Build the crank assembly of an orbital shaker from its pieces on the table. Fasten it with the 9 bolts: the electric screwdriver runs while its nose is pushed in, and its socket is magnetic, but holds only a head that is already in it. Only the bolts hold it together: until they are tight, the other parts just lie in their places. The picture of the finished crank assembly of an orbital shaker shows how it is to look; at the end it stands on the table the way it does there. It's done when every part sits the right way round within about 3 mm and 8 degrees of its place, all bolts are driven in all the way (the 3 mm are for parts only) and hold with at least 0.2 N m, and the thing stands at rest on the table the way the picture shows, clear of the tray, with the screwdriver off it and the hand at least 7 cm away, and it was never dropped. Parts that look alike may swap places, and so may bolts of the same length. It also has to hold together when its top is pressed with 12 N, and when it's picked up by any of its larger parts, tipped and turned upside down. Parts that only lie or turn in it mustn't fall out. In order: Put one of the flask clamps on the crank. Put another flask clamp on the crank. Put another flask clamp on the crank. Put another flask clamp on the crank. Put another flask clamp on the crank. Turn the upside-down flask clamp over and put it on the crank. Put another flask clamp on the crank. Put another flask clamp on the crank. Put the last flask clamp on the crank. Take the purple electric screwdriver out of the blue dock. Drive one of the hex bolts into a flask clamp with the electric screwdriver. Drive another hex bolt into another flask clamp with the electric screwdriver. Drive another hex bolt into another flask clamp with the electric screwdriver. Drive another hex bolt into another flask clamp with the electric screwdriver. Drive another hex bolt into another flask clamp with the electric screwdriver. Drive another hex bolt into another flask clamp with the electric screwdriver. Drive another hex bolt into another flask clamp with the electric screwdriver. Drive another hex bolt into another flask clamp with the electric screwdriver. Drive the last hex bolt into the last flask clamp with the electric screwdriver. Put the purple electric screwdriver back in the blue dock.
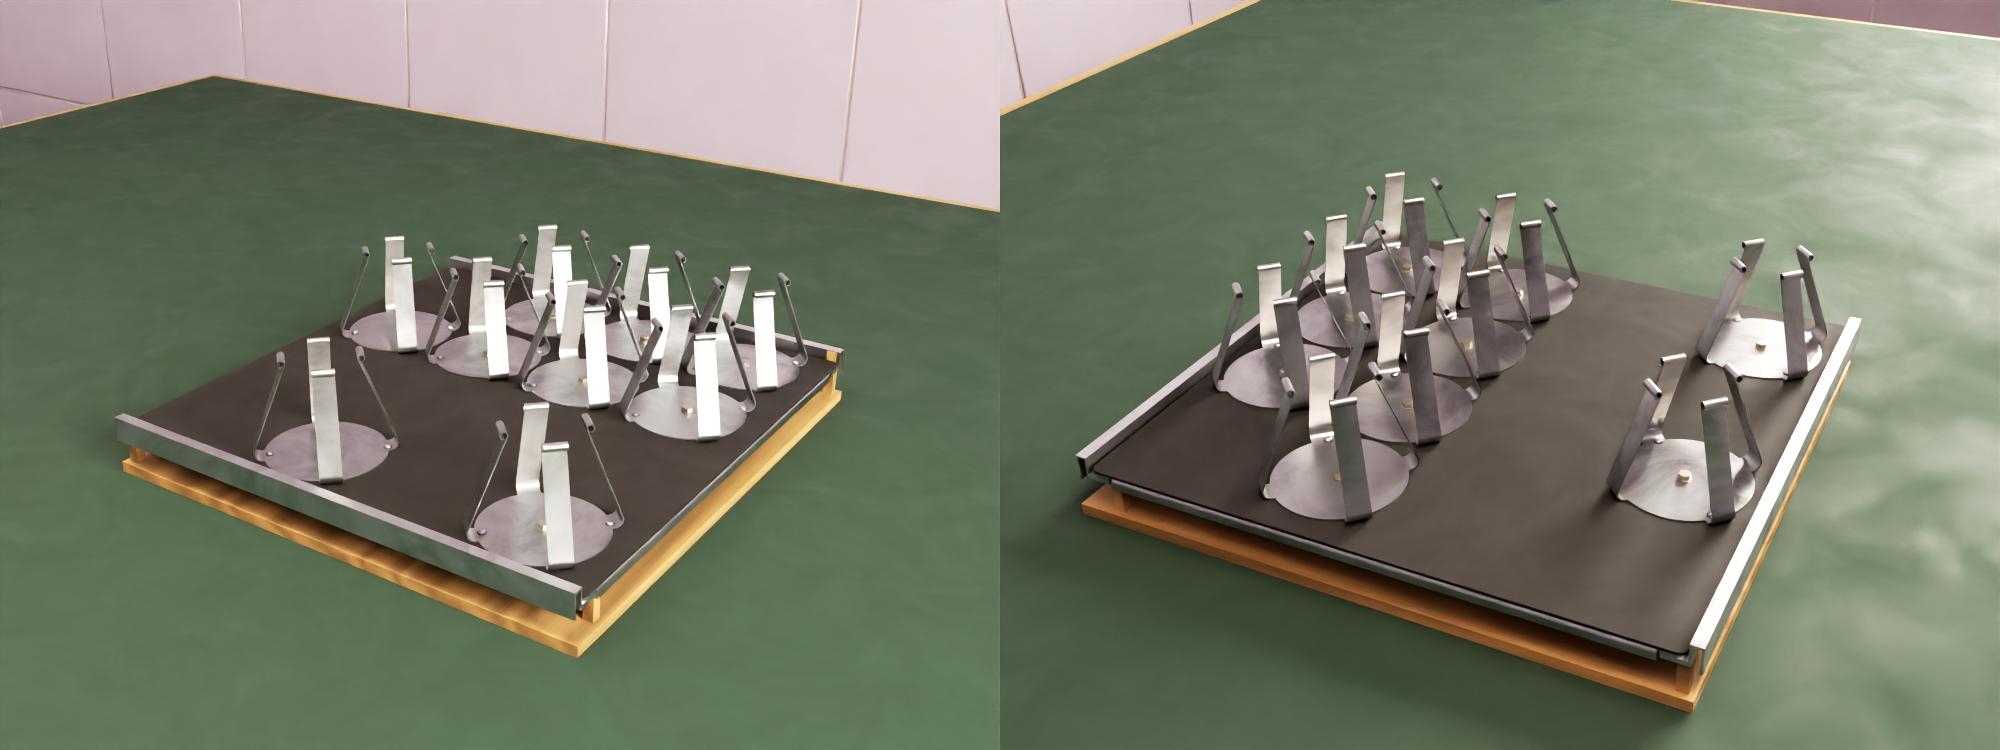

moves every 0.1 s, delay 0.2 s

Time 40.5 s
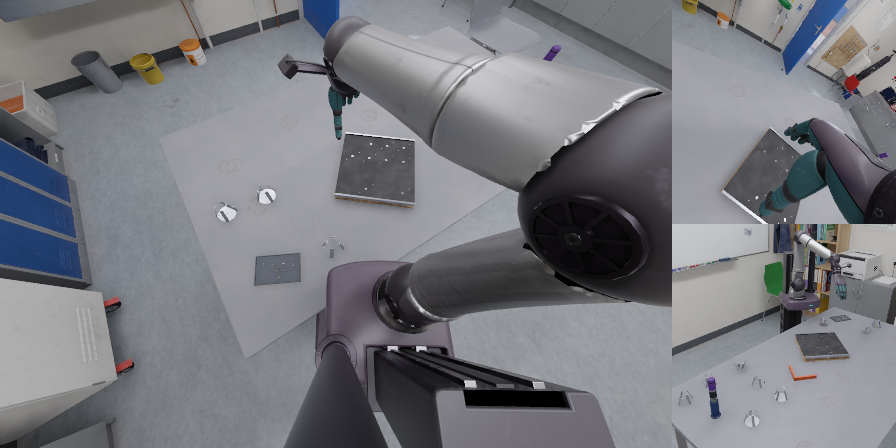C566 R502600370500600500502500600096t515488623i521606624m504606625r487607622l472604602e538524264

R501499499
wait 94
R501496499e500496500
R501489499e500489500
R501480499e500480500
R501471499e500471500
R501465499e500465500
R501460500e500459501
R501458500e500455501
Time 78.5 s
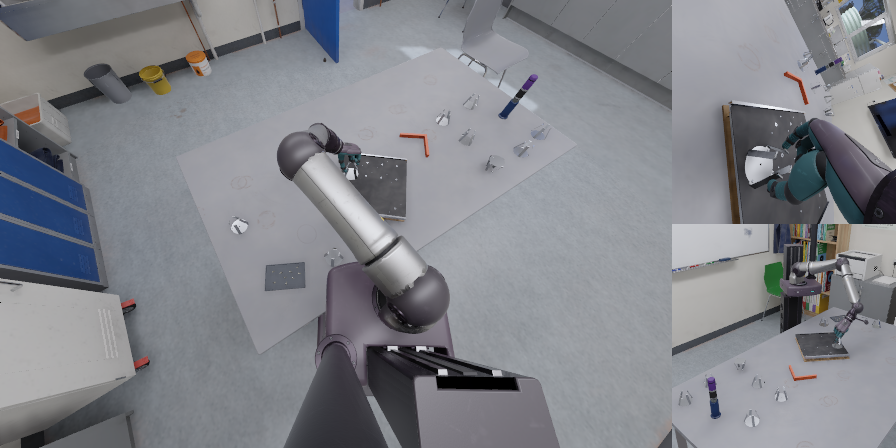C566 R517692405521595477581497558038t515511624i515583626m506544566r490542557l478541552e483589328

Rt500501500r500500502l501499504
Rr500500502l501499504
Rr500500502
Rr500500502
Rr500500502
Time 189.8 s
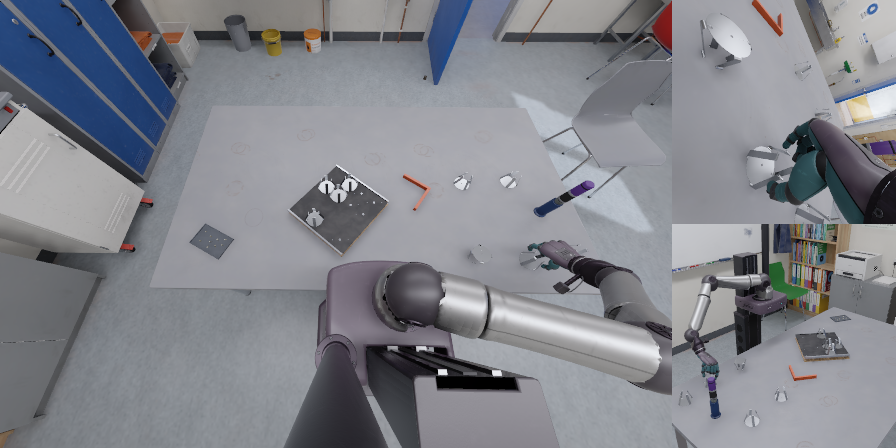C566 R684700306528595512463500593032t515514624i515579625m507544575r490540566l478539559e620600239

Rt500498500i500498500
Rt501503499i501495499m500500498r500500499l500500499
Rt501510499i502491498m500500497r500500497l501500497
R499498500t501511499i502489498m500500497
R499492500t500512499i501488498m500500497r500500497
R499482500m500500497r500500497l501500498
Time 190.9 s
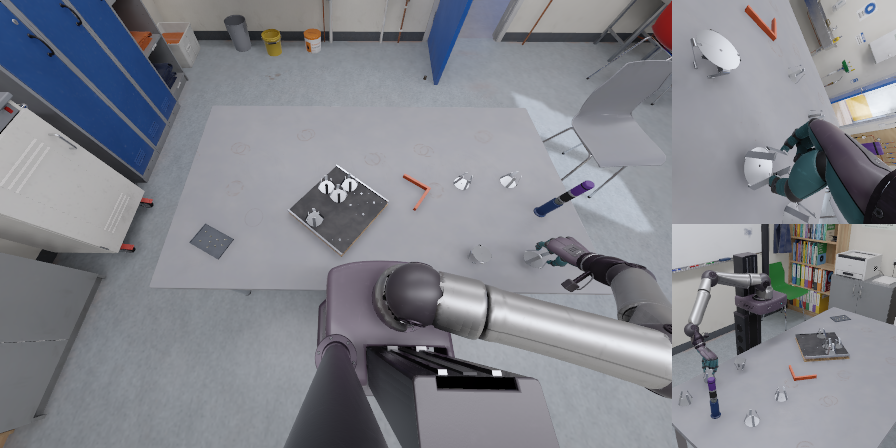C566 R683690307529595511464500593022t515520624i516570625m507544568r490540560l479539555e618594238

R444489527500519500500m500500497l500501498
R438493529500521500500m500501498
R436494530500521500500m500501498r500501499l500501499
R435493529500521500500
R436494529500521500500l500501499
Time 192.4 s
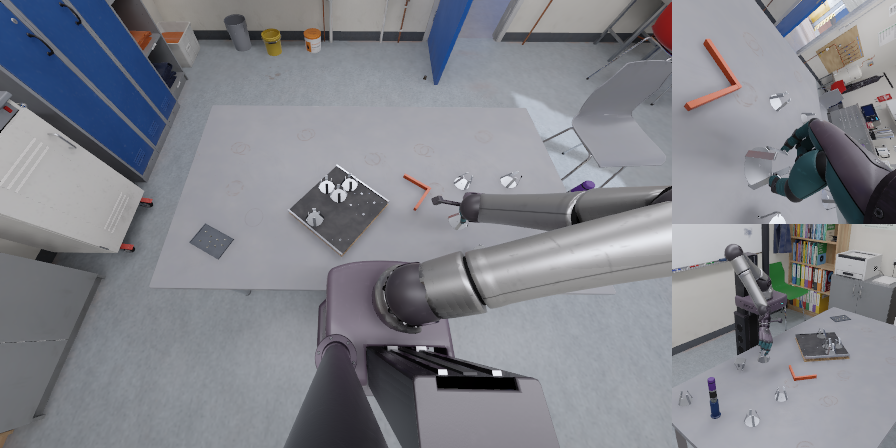C566 R612679342527595486546499589023t515519624i515569625m507545563r490543556l478542551e603555275

R437497527499522500500
R436497528500522500500e479517562
R435496528500522500500
R435496528500522500500
R435495527499521500500e470522555
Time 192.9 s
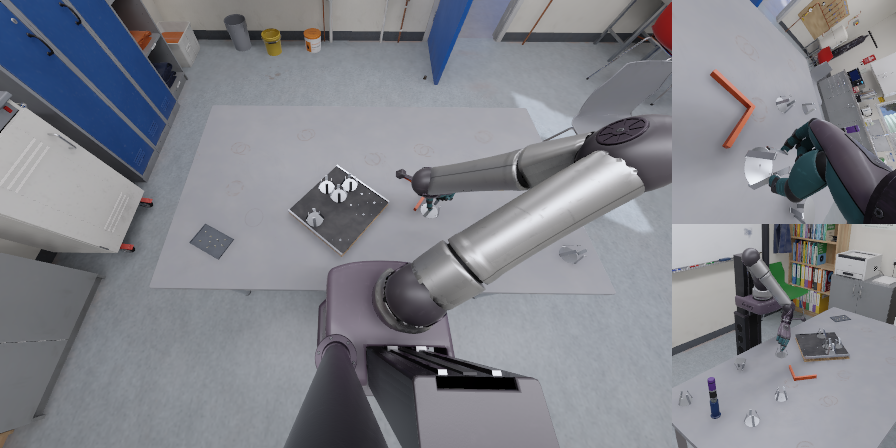C566 R587678353522595479571500570023t515519624i515569625m507545563r490543556l478542551e596558300

R435494527499521500500
R436495526499521500500
R436495527500522500500
R436496528500522500500
R436495529500522500500e457528541
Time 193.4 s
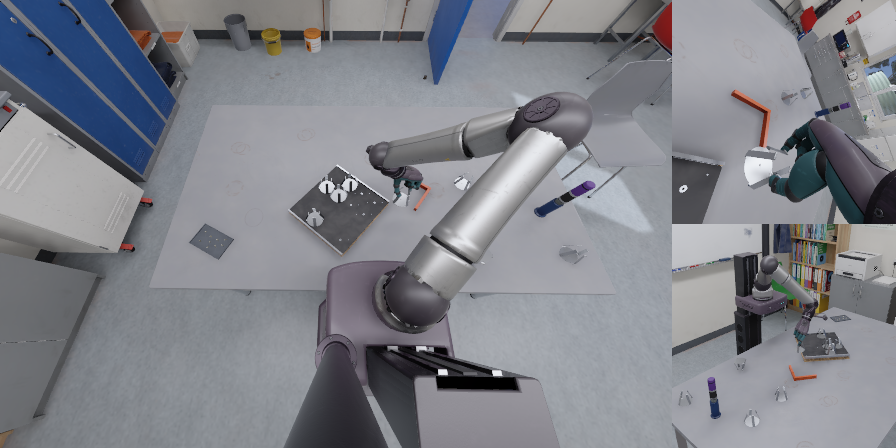C566 R561676365514595473589500546023t515519624i515569625m507545563r490543556l478542551e584566322

R437495529499521500500
R441497527499520500500
R450505523500518500500
R461516517500514500500
R476528511
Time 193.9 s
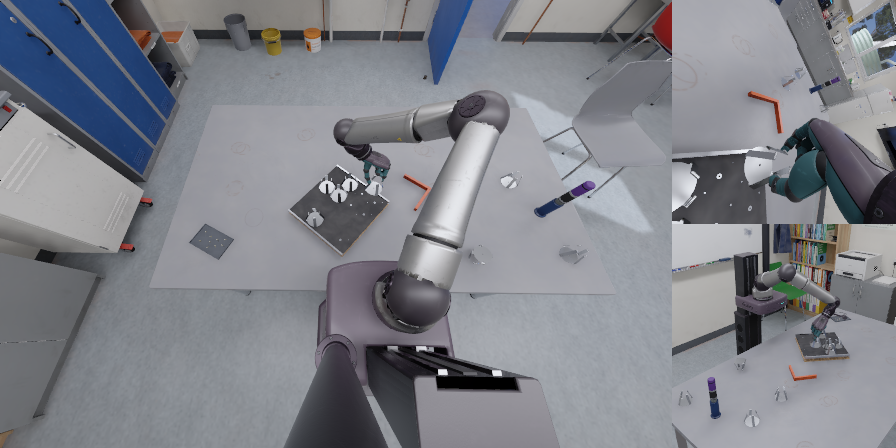C566 R536674376506595469599500517022t515519624i515569625m507545563r490543556l478542551e567576338

R488535506500504500500
R496533502
R499526500
R501515499
hold
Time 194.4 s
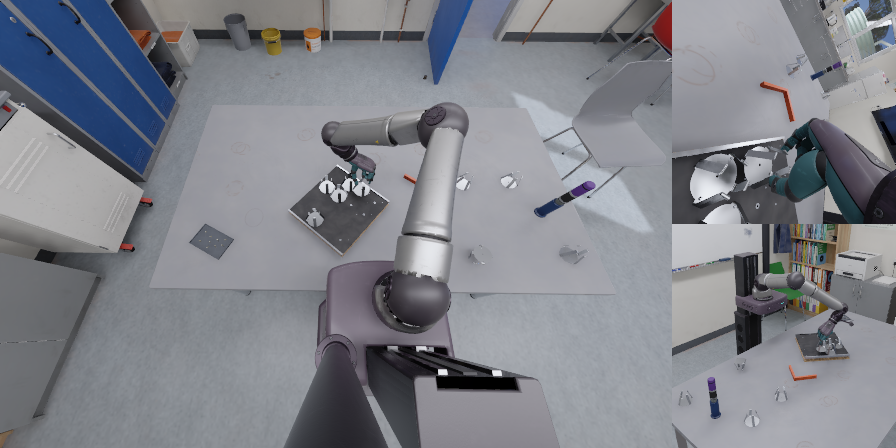C566 R527686380503595468600499507022t515519624i515569625m507545563r490543556l478542551e557588346

hold
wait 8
Rt502512498
hold
hold
hold
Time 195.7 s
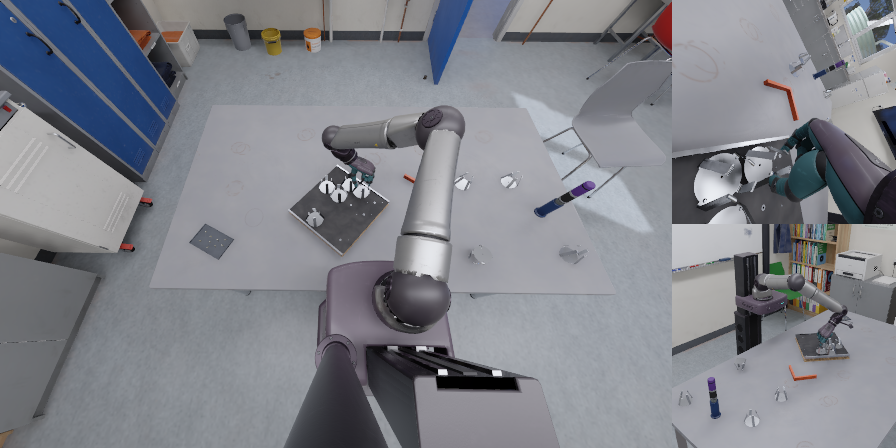C566 R527688381503595469600499507022t515519624i515569625m507545563r490543556l478542551e556590346

Rt500512498
hold
hold
hold
hold
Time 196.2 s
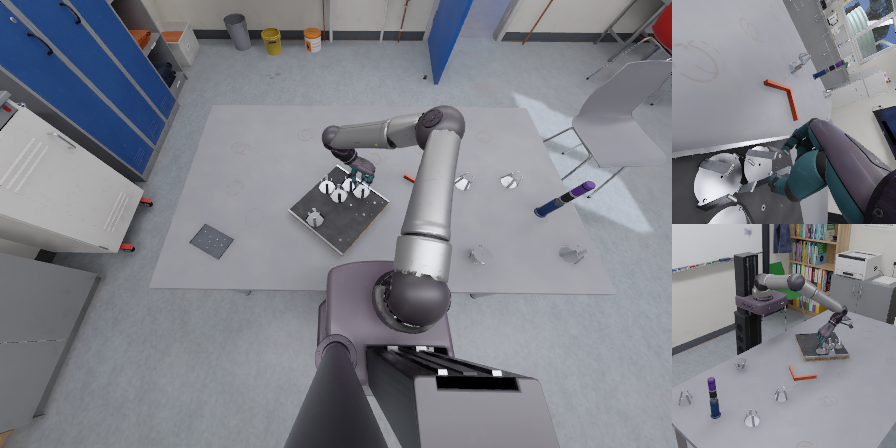C566 R527688381503595469600499507022t516519624i515569625m507545563r490543556l478542551e556590346

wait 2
R500496499
R501489499
R501478498
R502465498500499500500
R501460498500494500500
R501464499500486500500
R500475499500477500500e506479490
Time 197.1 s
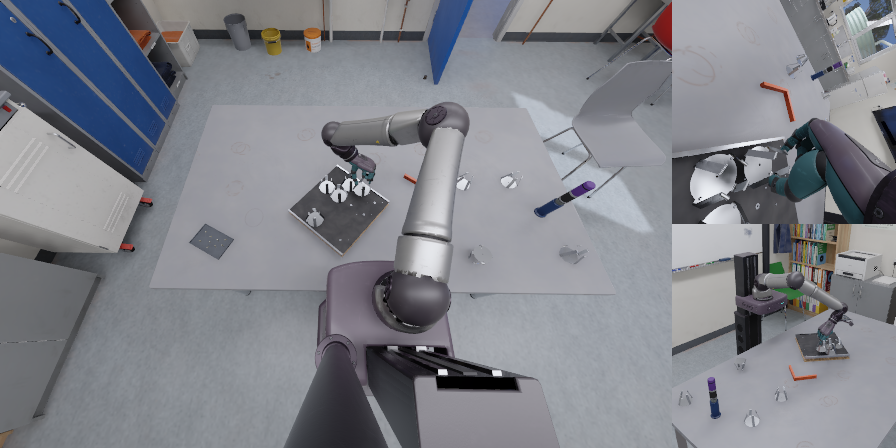C566 R527683380503595469600499507022t516519624i515569625m507545563r490543556l478542551e557587345

R500486499500469500500
R499494498500463500500
R499497498500460500500
R499498497500459500500
R499499497500459500500
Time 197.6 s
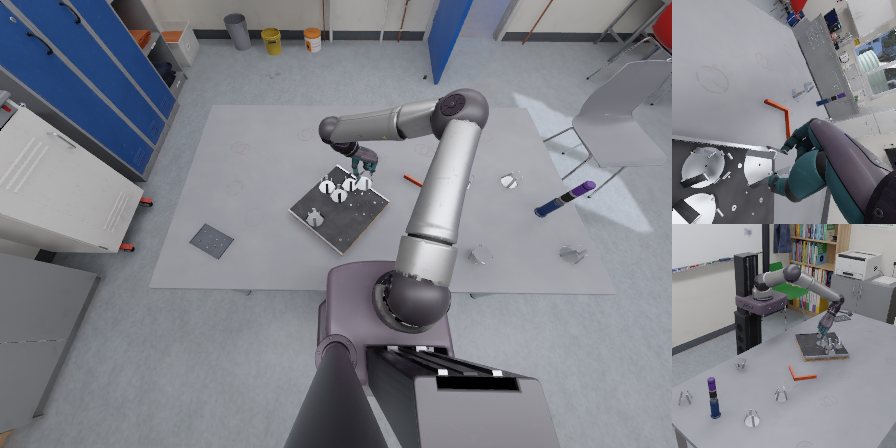C566 R528673380512595471592499538022t516519624i515569625m507545563r490543556l478542551e560577341

R500499497501459500500
R499499497501459500500e519484485
R500499496501459500500
R499499496500459500500
R500499496500459500500t500512498
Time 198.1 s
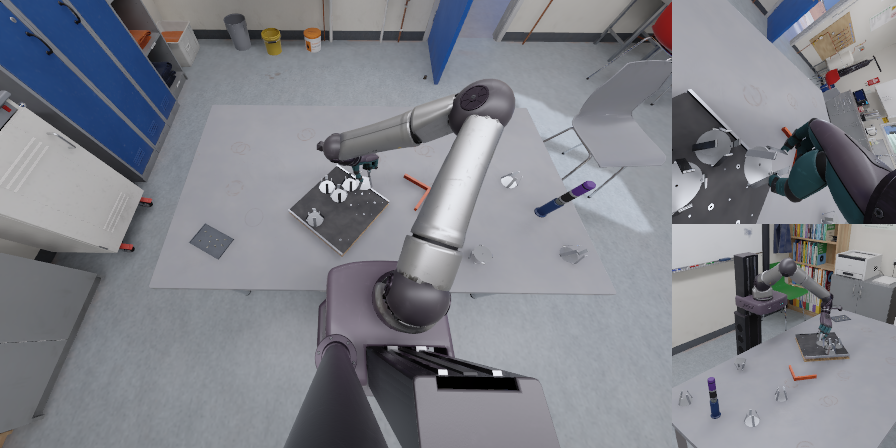C566 R528673380526595483556499583022t516519624i515569625m507545563r490543556l478542551e565569335

R500499496500459500500e528488477
R501499496501459501500
R501499496501459501500
R502499496501459501500
R502499496500459501500e530493473
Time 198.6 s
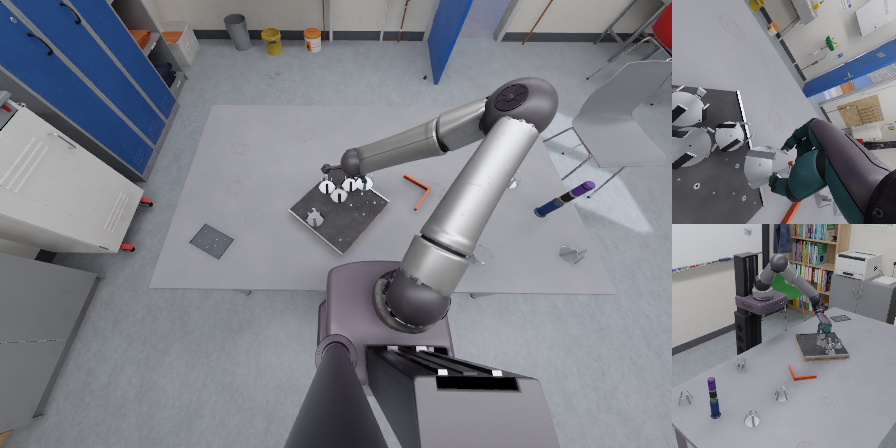C566 R527673380532595500502499600022t515520624i515569625m507545563r490543556l478542551e574564327

R502499496500459501500
R502499496500459501500
R503499497501458501500
R503499498501458501500
R504499498500459501500
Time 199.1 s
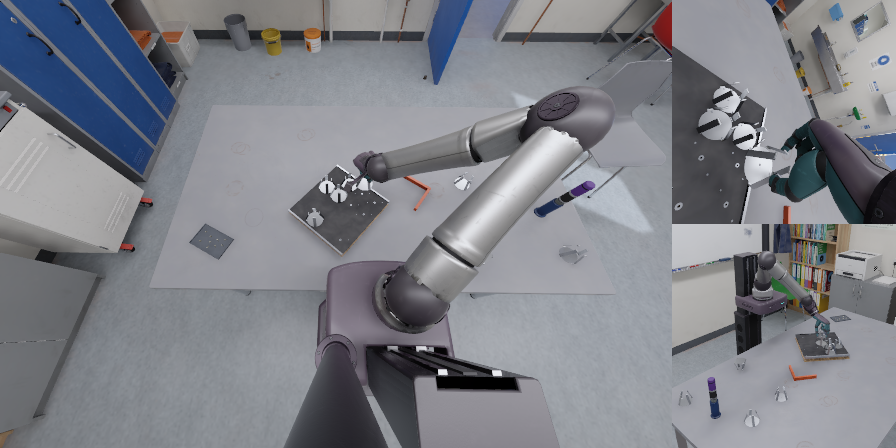C566 R527673379526595518447499585022t515520624i515569625m507545563r490543556l478542551e585560317

R503499498500459501500
R503498499500459501500
R503499499500459501500e496500503
R504499499500459500500
R503499499500459501500
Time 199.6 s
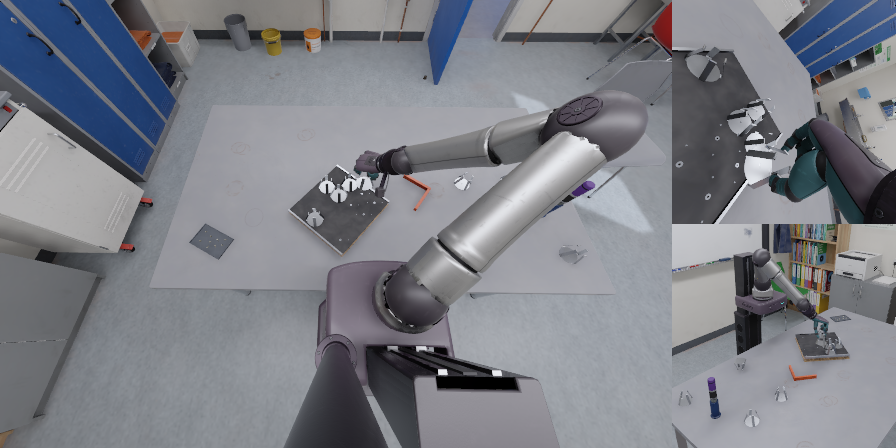C566 R528673379511595530409498541022t515520624i515569625m507545563r490543556l478542551e588558311

R503499499500459501500
R503499499499459501500
R502500499499459500500
R502499500499459500500
R502499500499459500500e488519526
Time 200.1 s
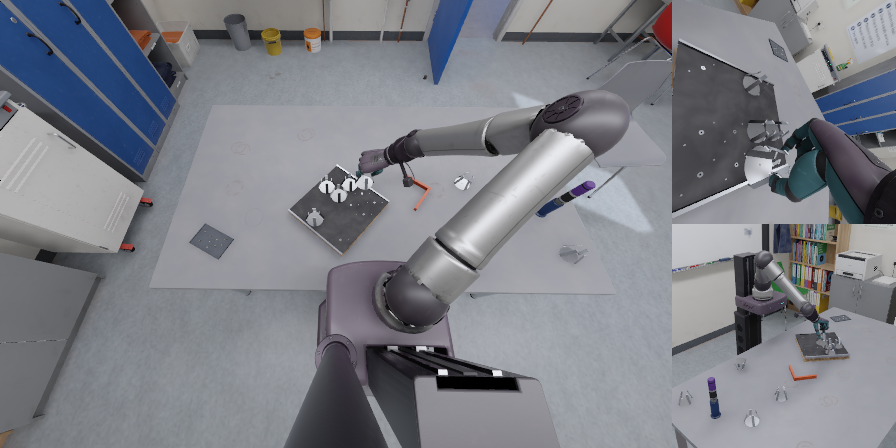C566 R528672379492595531401497484022t515520624i515569625m507545563r490543556l478542551e586561315

R502499500499459500500
R502499500500459500500
R502499500500459500500
R502499500500459500500
R501499501499459500500
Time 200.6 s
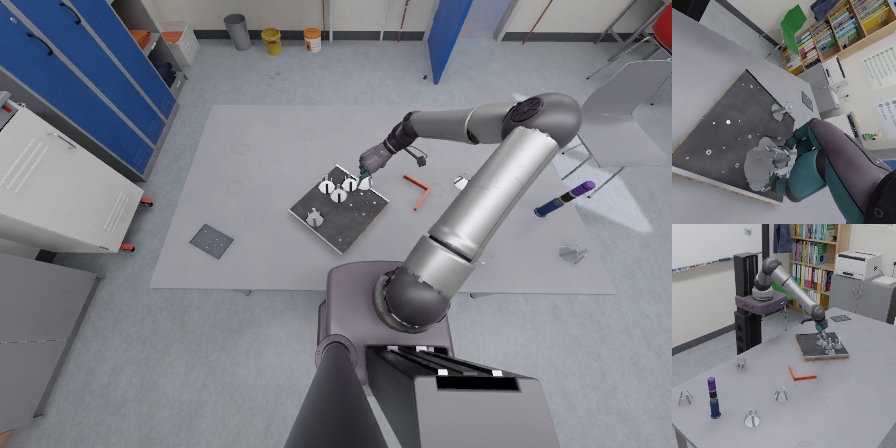C566 R528672379476595521427497432022t515520624i515569625m507545563r490543556l478542551e583568325

R500499501499459499500
R500500501499459499500
R500504501500463499500
R499512501499469500500e481523519
R499522501500478500500e489528516
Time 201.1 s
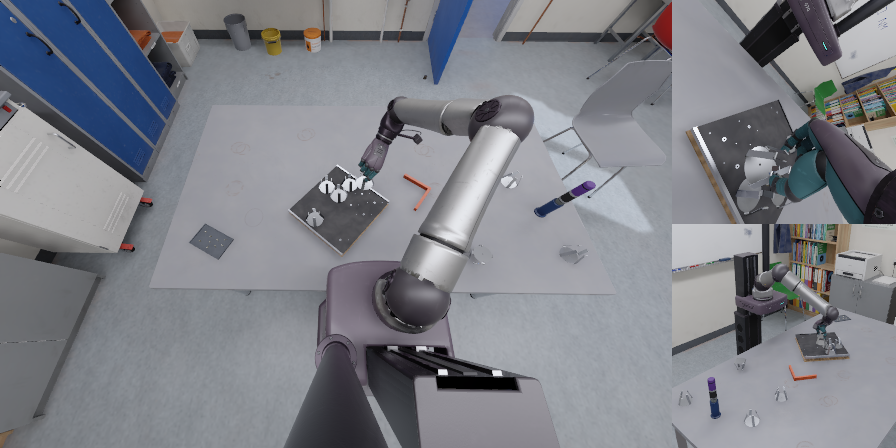C566 R529672379469595504476496403022t515520624i515569625m507545563r490543556l478542551e574576335

R499532500500487500500
R500536499e501531510
R500531499
R500523498
hold
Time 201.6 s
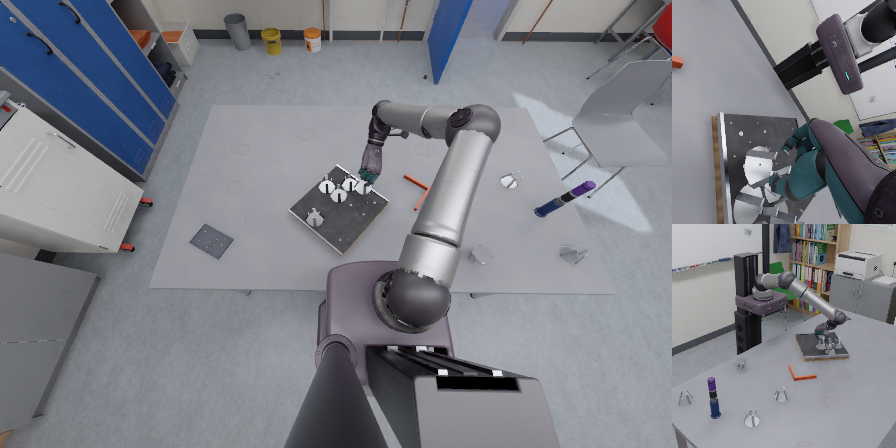C566 R529681379469595494506496400022t515520624i515569625m507545563r490543556l478542551e570586341

hold
hold
hold
hold
hold
hold
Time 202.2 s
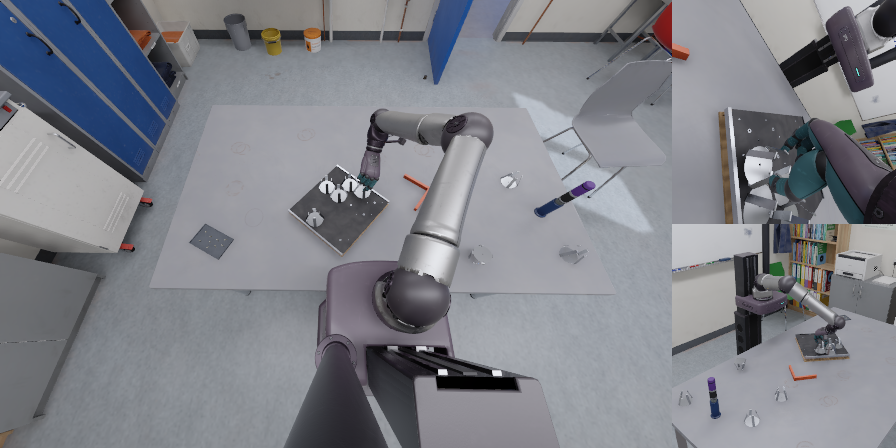C566 R529687379469595494506496400022t515520624i515569625m507545563r490543556l478542551e570591342

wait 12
R500500499
R500501499
R500504499
R500506498501500501500t501511498e504507500
R500508498
R501508499
R500506499
R501504500501500500500
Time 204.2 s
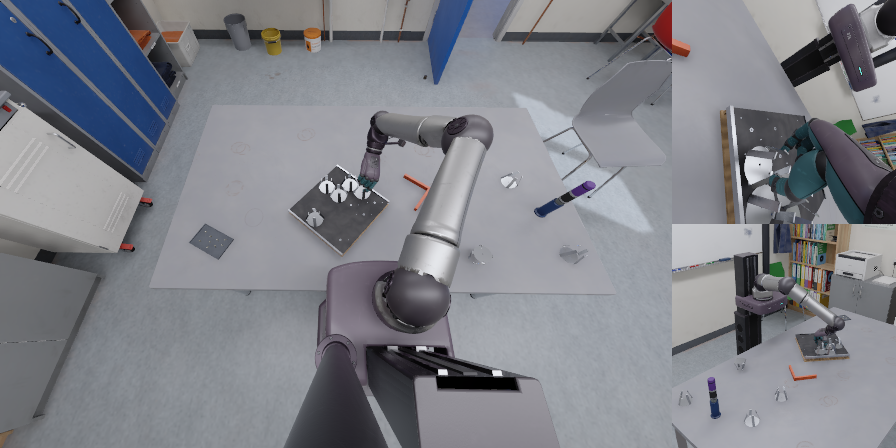C566 R529689379468595495506497400022t515520624i515569625m507545563r490543556l478542551e571592342

R500503499
R501502499
hold
hold
hold
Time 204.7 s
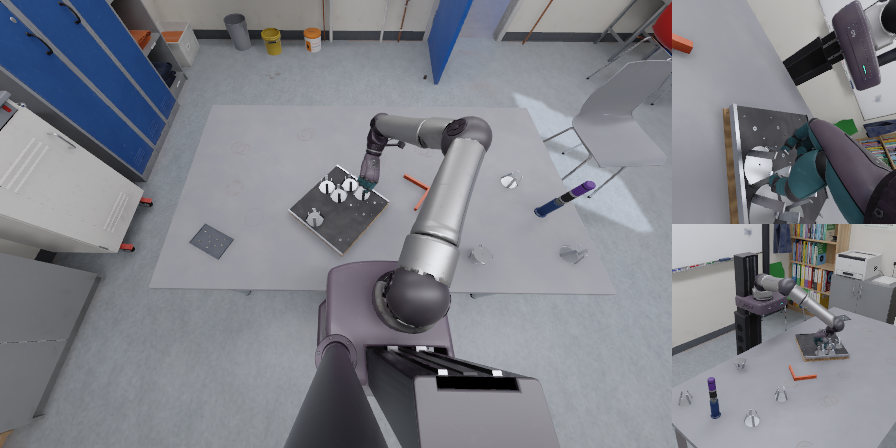C566 R529691379468595496506497400022t515520624i515569625m507545563r490543556l478542551e571594342

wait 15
Rt501510498i501490498
Rt500505499i500496499
Rt500499500i500501500
Rt500497500i500503500
Rt500496500i500505500
Rt500488500i500515500m500499504r500499502l500499501
Rt500488500i500515500m500499506r500498506l501498505
Rt500492500m500500507r500499504l500498504
Rt500498500i500504500m500500506r500497504l501499506
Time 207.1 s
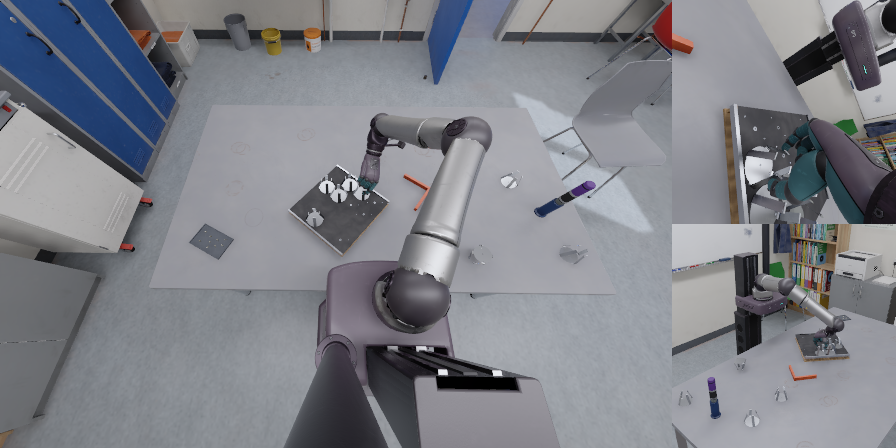C566 R529691379468595496506497400035t515512624i515579626m507544565r490543557l478541551e571594342

Rm499500505r500498504
Rm499500504l501500504
Rl500500502
Rr500500502
Rr500501501l500500501
Rr500501501
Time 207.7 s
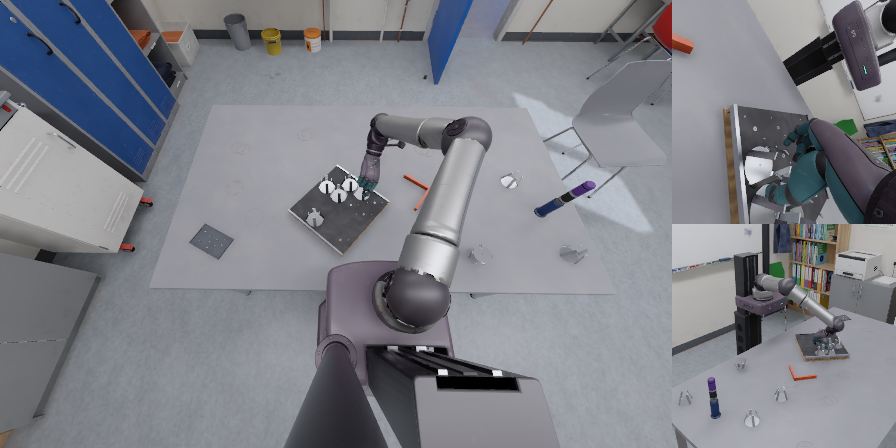C566 R529691379468595496506497400043t515507624i515587626m506544574r490539565l479539559e571594342

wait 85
R500496499
R500491499
R504484497502503500500t500503500i500498500e512492493
R509479493504508500500t501507500i501493500m501500498r500500498l500500498e527487484
R518480487508515499500t501510500i501490500m501500497r500500497
R526486481513523499500t501512499i501489499l501500497e550470460
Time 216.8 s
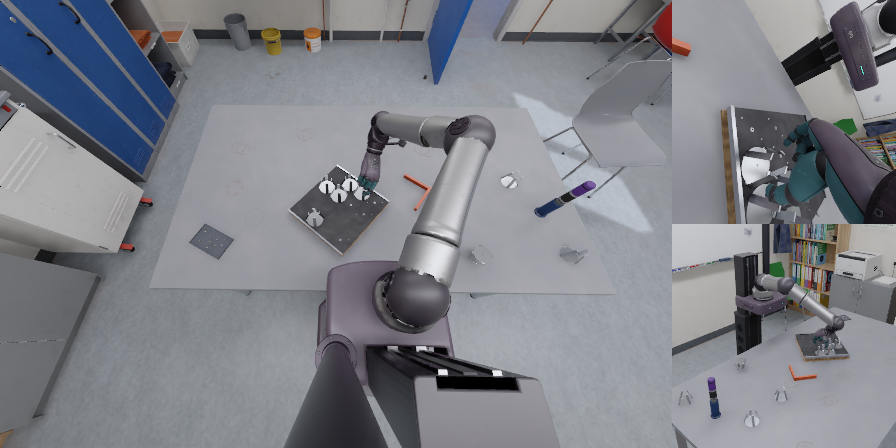C566 R529688379468595497505498400042t515508624i515586626m506544574r490540566l479539560e572592342

R533494476516529498500t500510499i500491499m500500497r500500497l501501497
R536499473518533497500t499497500i499503500m500500503r500500502l500500502
R537501472518535495500t499496501i499504501r500500502l500500502
R537502472517536493500r500501503l500499503
R536503472516536491500t500504500i500495500r500500502
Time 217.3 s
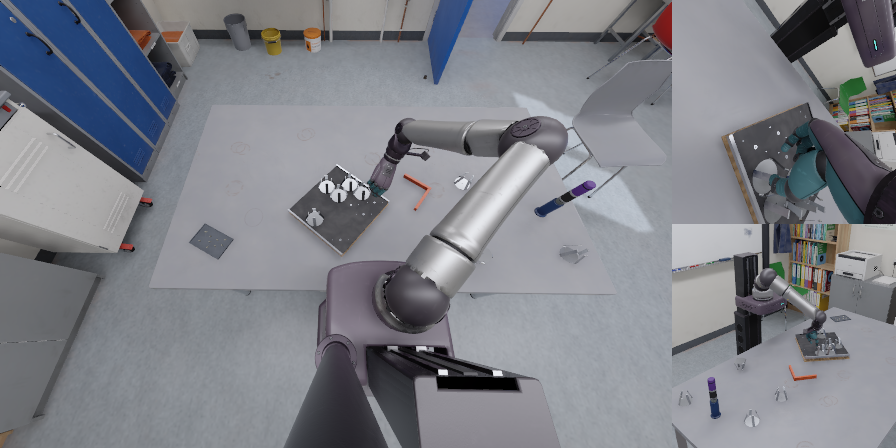C566 R540684372475594525471518406027t515518624i515576625m507544572r490540563l479540557e590580326

R536503472516535489500t501509499i501490499m500500498r500500499l500500499
R535503472515535488500t501512498i501488498m500500497r500500497l501500497
R534504473514535486500t500512498i501488498m500500497
R533505475512535485500t500507499i501493499m500500497r500500497l501500497
R532505477510535484500t500506499i500494499m500500497r500500497
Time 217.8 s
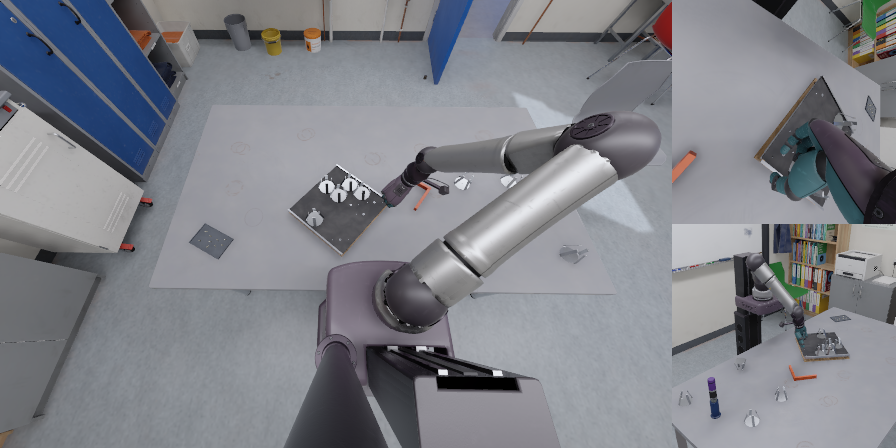C566 R556686362509586550435543437016t516525623i516568624m507544572r490540563l479539557e595562307

R531503479509534484500m500500497l500500498
R531501481507534483500t500495502i499506502m500499504r500500502l500500502
R532500483506533483500i499507502m499500506r500500506l499501504
R533500485504533482500t499494502
R534501486502534481500r500500502l500500502
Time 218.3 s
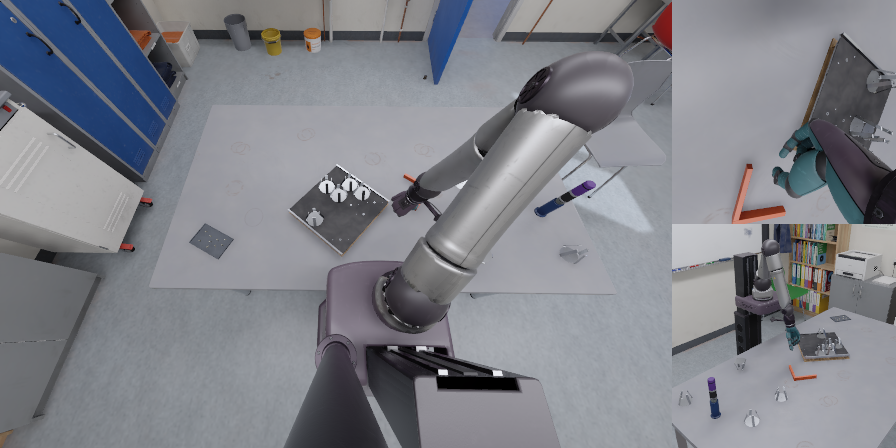C566 R571688353551573545427565478009t516529623i516564625m507543571r490540562l479539556e571547313

R536502485500534480500r500500501l501499501
R537503485498535479500
R538504484496535479500
R539505485494535480500
R539505485493535481500e442560529
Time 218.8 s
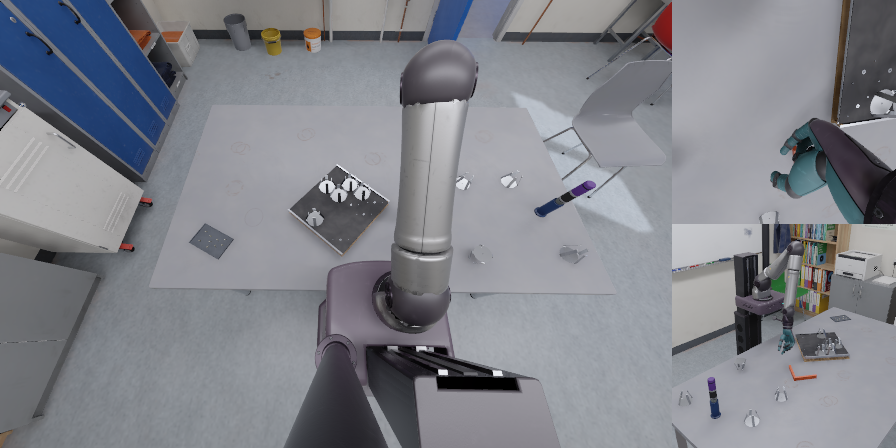C566 R587688345582555513444582510016t515525625i515568625m506544574r490540566l479539559e535552328

R539505485491535482500
R540506484489535484500
R541508483487535485500
R543508482485536487500
R544507482484535488500
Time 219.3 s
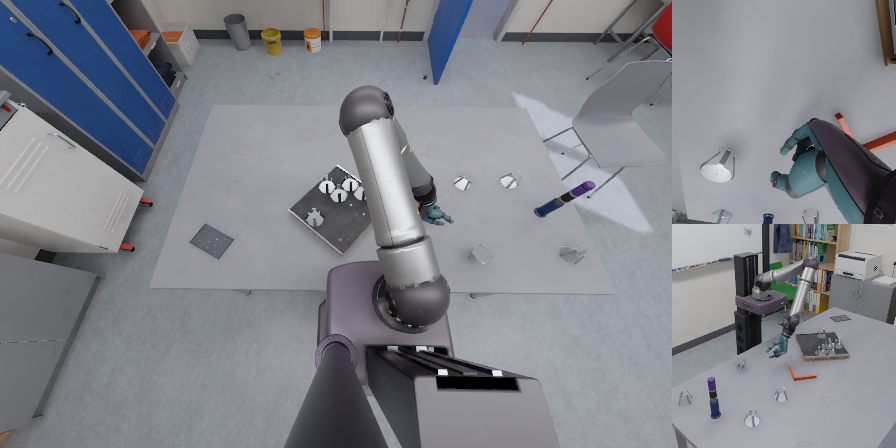C566 R603689337588532465474594521016t515525625i515568625m506544574r490540566l479539559e514574339

R543506481484534490500
R540505482485531491500
R532504485488525494500
R522503489491518496500
R512501493495510498500
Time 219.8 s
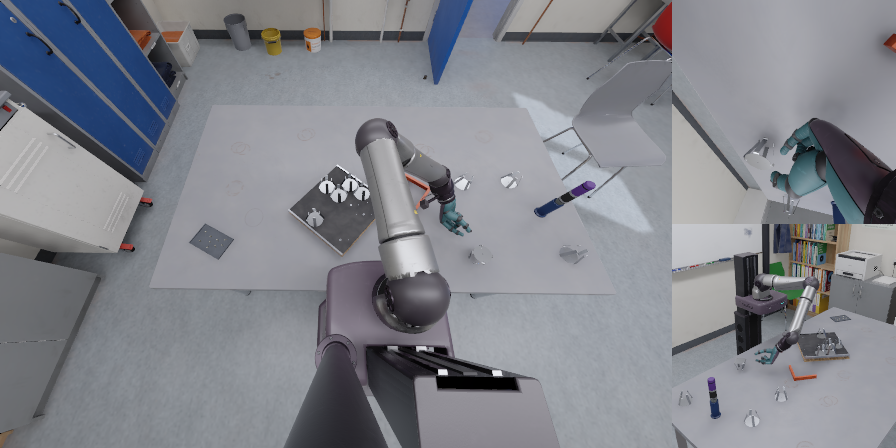C566 R619691328564507423496600506016t515525625i515568625m506544574r490540566l479539559e524600349

hold
hold
hold
hold
hold
R500500499
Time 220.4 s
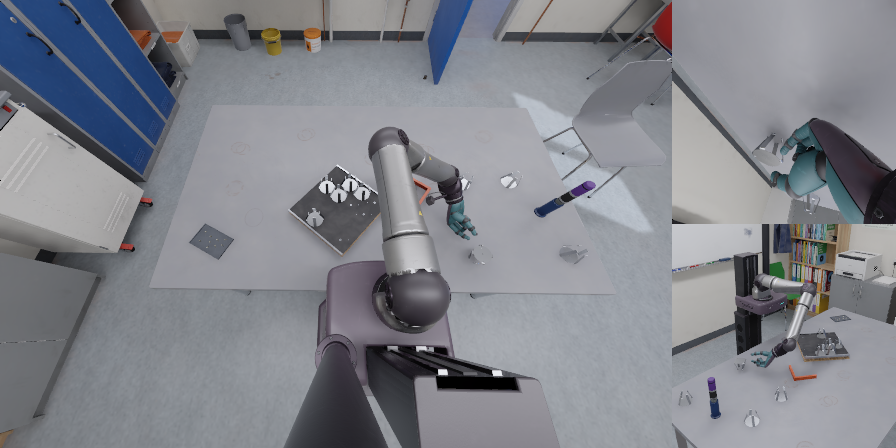C566 R622691326554501416499600500016t515525625i515568625m506544574r490540566l479539559e532608351

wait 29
R501502498
R503505496
R506511491500501500500e505513501
R510515487499501500500
R512515484
R512513483
R511508483
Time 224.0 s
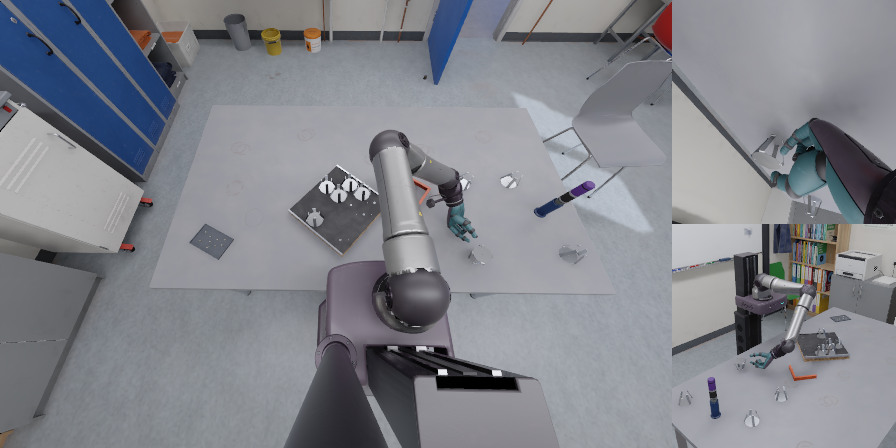C566 R624695324554500416499600500016t515525625i515568625m506544574r490540566l479539559e534611351

R510504483
R508501486
R506500490
R503500494
R502500497
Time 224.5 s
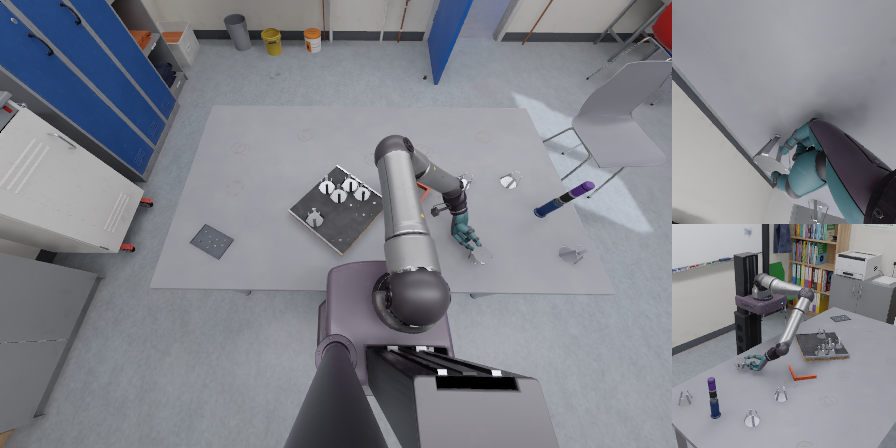C566 R628698317554500416499600499016t515525625i515568625m506544574r490540566l479539559e538614351

R501500498
R500500499500501500500
R500500499
hold
hold
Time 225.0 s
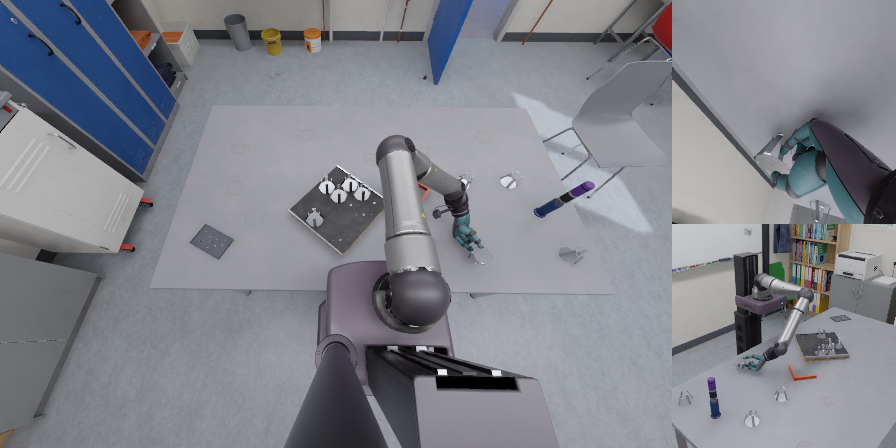C566 R629699316553500416499600499016t515525625i515568625m506544574r490540566l479539559e538614351

hold
hold
R500499499
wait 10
Rt500506500i500495500
hold
Rt500506500i500495500
Rt500505500i500495500
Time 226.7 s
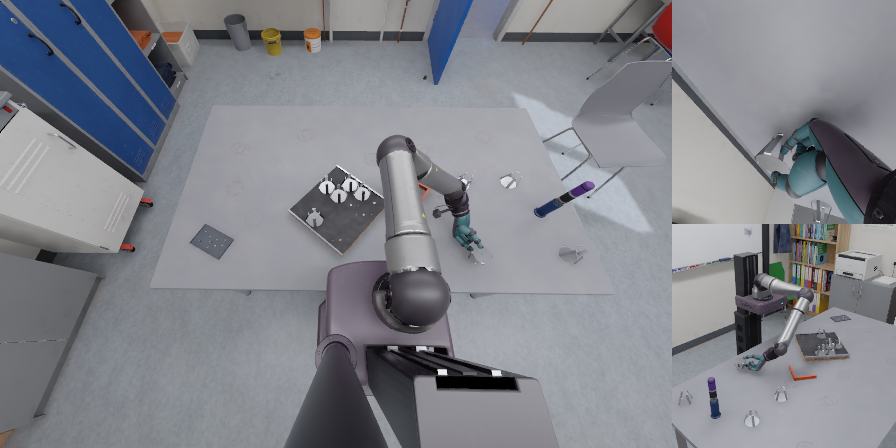C566 R629698316553500415499600499015t515526625i515568625m506544574r490540566l479539559e539614351

Rt500505500i500495500
Rt500505500i500495500
Rt500505500i501494500
Rt500505500i501494500
Rt500505500i501494500
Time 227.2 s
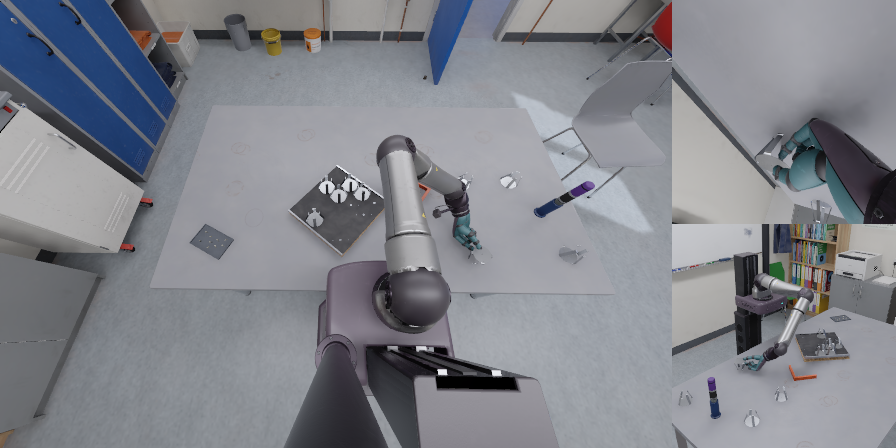C566 R629698316553500415499600499002t515535625i516560626m506544574r490540566l479539559e539614351

Rt500506500i501494500
R500499499t500505498i500495498m500500499r500500499
R500494499t501509497i502491497m500500497r500500497l500500498
R499487499t501510496i501491496
R499476499502499501500t501511496i501494497m500500497r500500497l501500497
